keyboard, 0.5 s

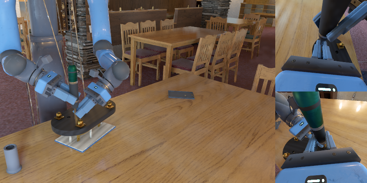R -208 358 794, 88 47 -9, -11 2 -99, 30. L -199 422 802, -63 57 -52, -64 -1 77, 9. Base. Camera 573, 1 38 92, 100 -3 0

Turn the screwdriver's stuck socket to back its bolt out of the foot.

R> x30 L> x9
